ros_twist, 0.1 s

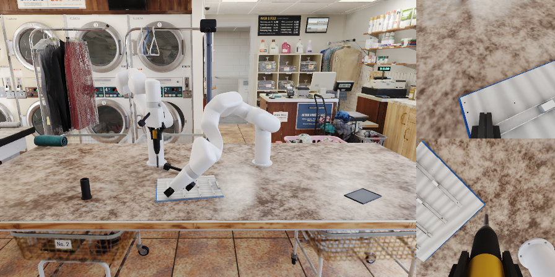R 295 -279 247, 0 1 -100, -57 -82 -1, 35. L 532 -186 40, -16 -69 -70, -97 23 0, 0. Camera 1715 -6 627, -96 0 -27, 0 100 0

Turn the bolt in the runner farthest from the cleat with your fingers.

right_twist: {linear: {x: 0.001, y: 0.000, z: 0.000}, angular: {x: 0.00, y: 0.00, z: 0.00}}
right_gripper: {position: 0.000}
left_twist: {linear: {x: 0.001, y: 0.001, z: 0.005}, angular: {x: 0.00, y: -0.02, z: -0.02}}
left_gripper: {position: 0.000}
